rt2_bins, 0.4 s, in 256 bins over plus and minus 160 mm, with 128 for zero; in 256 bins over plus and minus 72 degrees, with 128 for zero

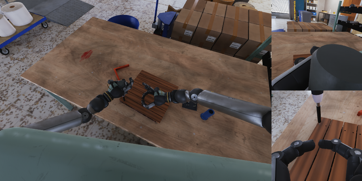R 459 18 104, -1 92 -40, 100 1 0, 5, tips 0 -12 129, 23 102 129, 0 10 131, -23 102 129. L 529 94 206, 77 -64 4, -64 -77 4, 0, tips 0 -2 138, 23 31 54, 0 16 79, -23 34 49. Base. Camera 121 10 768, 51 7 -86, 14 -99 0

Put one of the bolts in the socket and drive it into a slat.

0 128 128 128 128 128 128 245 128 128 128 128 128 128 128 128 128 128 128 128 127 127 127 128 128 128 255 128 128 128 128 128 128 128 128 128 128 128 128 128 128 128
